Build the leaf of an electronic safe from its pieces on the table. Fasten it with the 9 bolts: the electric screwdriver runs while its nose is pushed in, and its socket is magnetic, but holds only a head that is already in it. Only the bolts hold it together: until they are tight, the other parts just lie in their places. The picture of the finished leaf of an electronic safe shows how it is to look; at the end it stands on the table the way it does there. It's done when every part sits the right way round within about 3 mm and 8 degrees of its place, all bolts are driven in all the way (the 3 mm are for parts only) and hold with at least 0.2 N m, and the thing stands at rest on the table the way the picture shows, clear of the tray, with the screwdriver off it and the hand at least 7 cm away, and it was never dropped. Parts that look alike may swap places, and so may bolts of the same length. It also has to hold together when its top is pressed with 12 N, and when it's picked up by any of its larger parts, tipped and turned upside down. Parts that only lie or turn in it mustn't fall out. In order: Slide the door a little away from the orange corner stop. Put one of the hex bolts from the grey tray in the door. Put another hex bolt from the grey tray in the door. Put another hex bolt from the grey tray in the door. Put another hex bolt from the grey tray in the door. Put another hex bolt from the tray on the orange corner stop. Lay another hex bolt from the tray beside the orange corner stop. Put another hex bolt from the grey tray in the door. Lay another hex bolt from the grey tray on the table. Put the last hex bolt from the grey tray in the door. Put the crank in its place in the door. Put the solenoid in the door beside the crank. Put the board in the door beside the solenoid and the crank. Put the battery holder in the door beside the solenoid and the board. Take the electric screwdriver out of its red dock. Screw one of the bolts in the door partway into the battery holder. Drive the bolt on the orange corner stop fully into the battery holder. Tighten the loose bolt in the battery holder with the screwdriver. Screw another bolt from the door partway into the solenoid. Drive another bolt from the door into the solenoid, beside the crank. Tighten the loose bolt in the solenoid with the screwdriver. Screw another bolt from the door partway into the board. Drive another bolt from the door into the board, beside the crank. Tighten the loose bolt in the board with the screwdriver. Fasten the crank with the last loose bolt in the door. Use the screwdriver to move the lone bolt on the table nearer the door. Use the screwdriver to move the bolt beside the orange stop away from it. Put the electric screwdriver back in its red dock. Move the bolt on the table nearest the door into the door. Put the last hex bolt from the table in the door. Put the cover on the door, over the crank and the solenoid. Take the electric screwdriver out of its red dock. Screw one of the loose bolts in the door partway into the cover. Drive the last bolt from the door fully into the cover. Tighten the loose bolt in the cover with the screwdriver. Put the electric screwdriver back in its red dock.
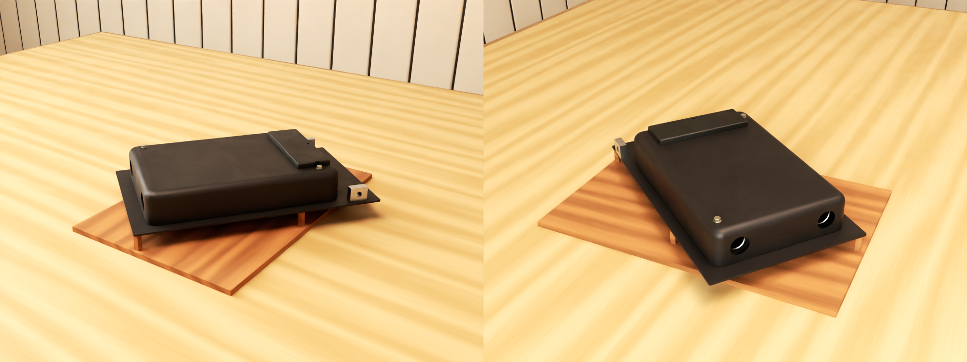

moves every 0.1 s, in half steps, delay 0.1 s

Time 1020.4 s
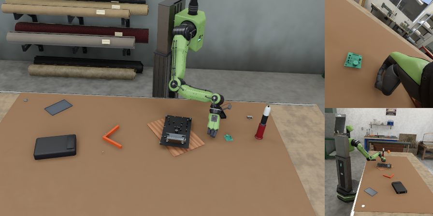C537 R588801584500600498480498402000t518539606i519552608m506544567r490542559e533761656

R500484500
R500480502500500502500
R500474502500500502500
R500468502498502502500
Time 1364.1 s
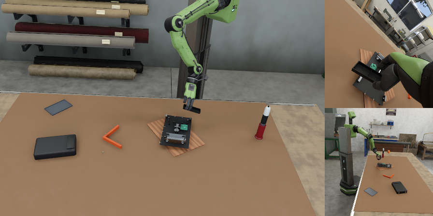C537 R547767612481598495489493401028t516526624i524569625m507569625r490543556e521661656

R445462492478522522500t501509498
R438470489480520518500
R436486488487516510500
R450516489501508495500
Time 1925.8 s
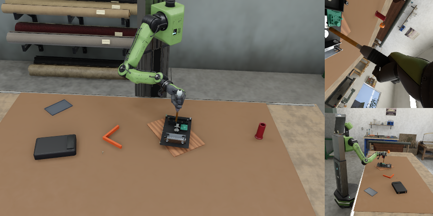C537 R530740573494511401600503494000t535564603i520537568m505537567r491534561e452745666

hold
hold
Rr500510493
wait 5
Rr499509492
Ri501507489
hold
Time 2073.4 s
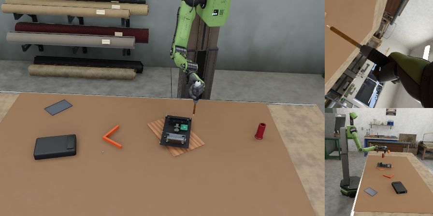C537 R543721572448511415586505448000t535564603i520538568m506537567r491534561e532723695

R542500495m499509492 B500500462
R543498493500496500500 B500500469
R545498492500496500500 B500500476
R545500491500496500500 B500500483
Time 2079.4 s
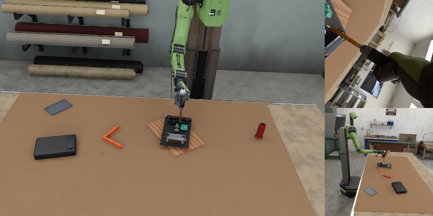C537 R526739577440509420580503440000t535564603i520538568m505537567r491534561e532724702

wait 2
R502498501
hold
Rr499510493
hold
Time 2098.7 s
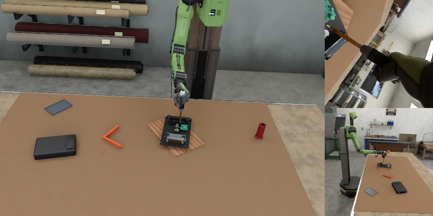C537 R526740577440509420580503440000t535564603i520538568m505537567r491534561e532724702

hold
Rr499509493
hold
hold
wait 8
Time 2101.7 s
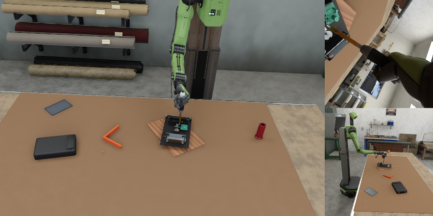C537 R526743577440508420580504441000t535564603i520538568m505537567r491535561e532724702

R502506501
R500506502i501507490m500509491
R500504502
hold
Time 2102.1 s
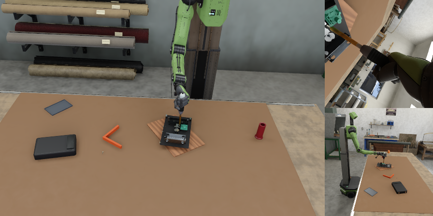C537 R526744577441508420580504441000t535564603i520538568m505537567r491535561e532724702

hold
hold
hold
Rr499509492
R502498501500500500500m501509492
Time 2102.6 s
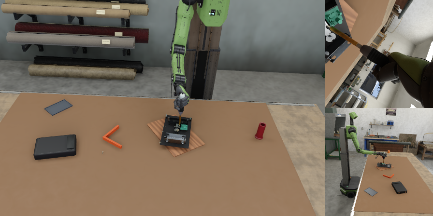C537 R526745577441508420580504441000t535564603i520538568m505537567r491535561e532724702

hold
hold
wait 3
Rm499509491
hold
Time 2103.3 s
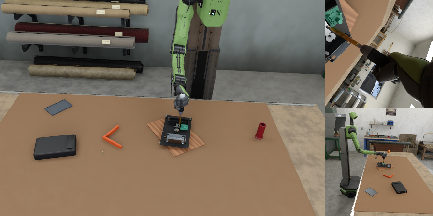C537 R526745577441508420580504441000t535564603i520538568m505537567r491534561e532724702

hold
Rr499510493
hold
Rm500509492
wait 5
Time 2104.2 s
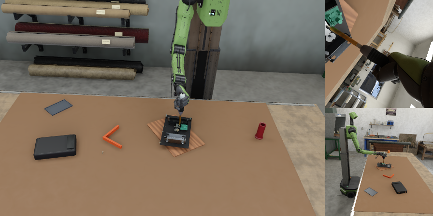C537 R526745577441508420580504441000t535564603i520538568m505537567r491534561e532724702

hold
hold
hold
Ri500507490
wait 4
Ri501507490
hold
hold
hold
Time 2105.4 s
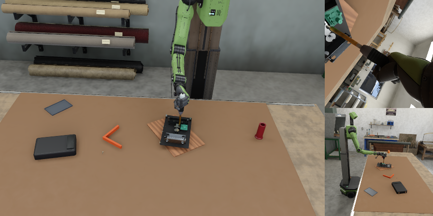C537 R526745577441508420580504441000t535564603i520538568m505537567r491535561e532724702

hold
hold
hold
hold
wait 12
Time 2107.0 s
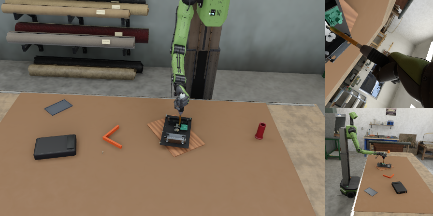C537 R526745577441508420580504441000t535564603i520538568m505537567r491535561e532724702

Rm500509491
hold
hold
hold
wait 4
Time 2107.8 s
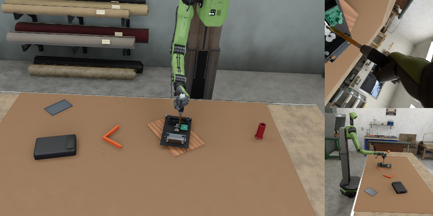C537 R526745577441508420580504441000t535564603i520538568m505537567r491534561e532724702

hold
Ri501506489
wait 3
Ri501507490
hold
Rm500509492
hold
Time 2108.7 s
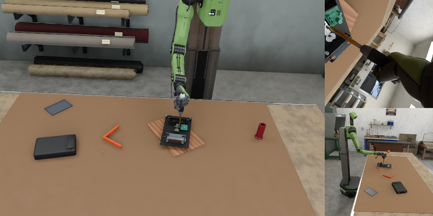C537 R526745577441508420580504441000t535564603i520538567m505537567r491534561e532724702

hold
hold
hold
hold
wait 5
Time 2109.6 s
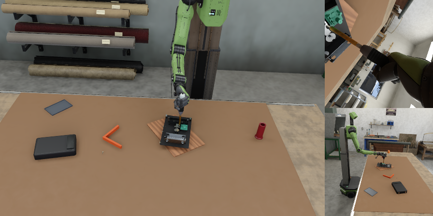C537 R526745577441508420580504441000t535564603i520538567m505537567r491534561e532724702

hold
hold
Rr498509493
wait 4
Rr500510493
hold
Ri501507491
hold
hold
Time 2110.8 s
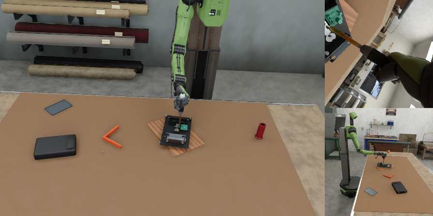C537 R526745577441508420580504441000t535564603i520538568m505537567r491535561e532724702

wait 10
Ri500507490r499509492
hold
hold
hold
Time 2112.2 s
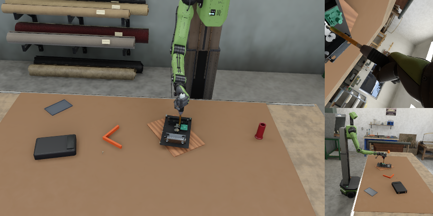C537 R526745577441508420580504441000t535564603i520538568m505537567r490534561e532724702

hold
Ri501507490
hold
hold
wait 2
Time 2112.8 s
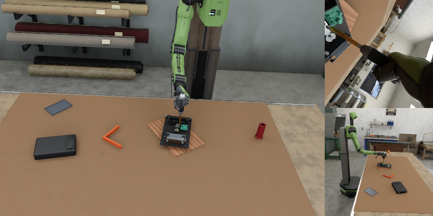C537 R526745577441508420580504441000t535564603i520538568m505537567r490534561e532724702

hold
Rr499510493
hold
hold
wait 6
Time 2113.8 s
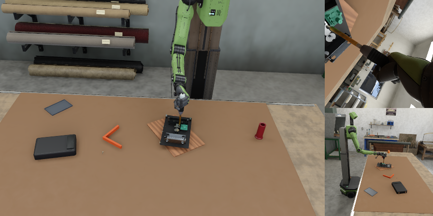C537 R526745577441508420580504441000t535564603i520538568m505537567r490534561e532724702

hold
hold
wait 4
R500502500
R500506500
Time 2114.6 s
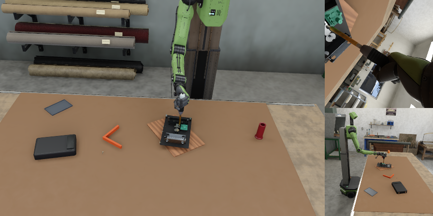C537 R526745577441508420580504441000t535564603i520538568m505537567r490534561e532724702

R502506500i501507490
R502504500
Rm500509491
hold
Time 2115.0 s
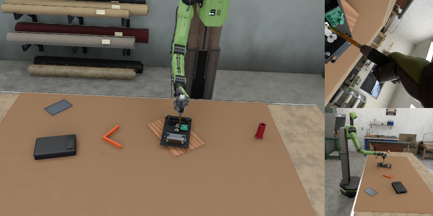C537 R526746577441508420580504441000t535564603i520538568m505537567r490534561e533724701

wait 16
R502500501
R500502502
R500502502
R502502501
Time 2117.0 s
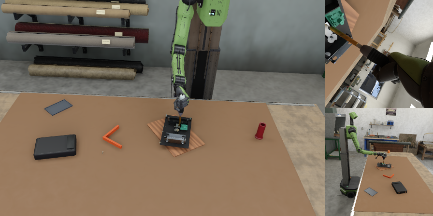C537 R526746577441508420580504441000t535564603i520538568m506537567r490534561e533724701

R502502501
hold
hold
R500498500
hold
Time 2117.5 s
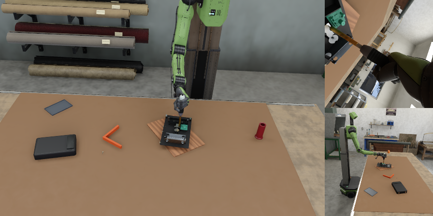C537 R526747577441508420580504441000t535564603i520538568m506537567r490534561e533724701

hold
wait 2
Rm499509492
R500500500
hold
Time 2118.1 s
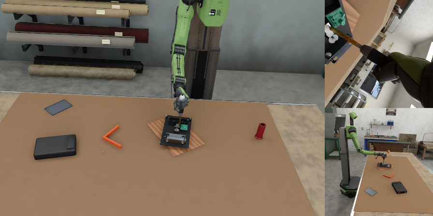C537 R526747577441508420580504441000t535564603i520538568m505537567r490535561e533724701

hold
R502498501
Rm500509492
hold
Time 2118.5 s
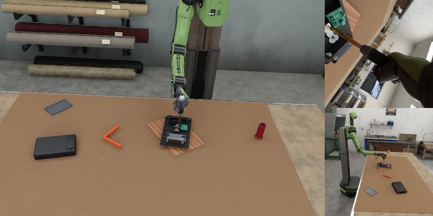C537 R526747577441508420580504441000t535564603i520538568m505537567r490535561e533724701

hold
Rr500509492
hold
hold
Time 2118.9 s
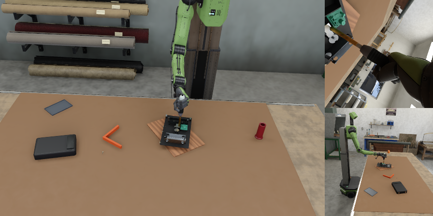C537 R526747577441508420580504441000t535564603i520538568m505537567r491534561e533724701

Rm501509491
hold
hold
hold
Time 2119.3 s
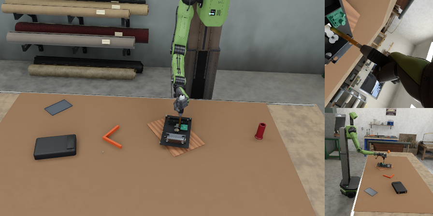C537 R526747577441508420580504441000t535564603i520538568m506537567r491534561e533724701

Rr499510493
hold
Rm499509492
hold
R500500502
R500502502
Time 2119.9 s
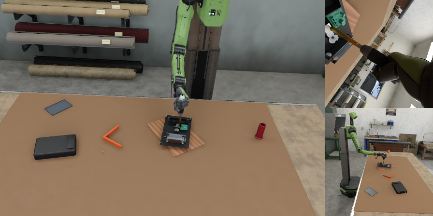C537 R526747577441508420580504441000t535564603i520538568m505537567r491534561e533724701

hold
R502502501
hold
Rr498510493
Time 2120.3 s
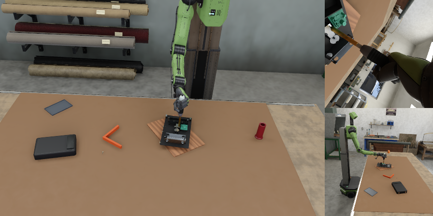C537 R526748577441508420580504441000t535564603i520538568m505537567r491534561e533724701

hold
hold
hold
hold
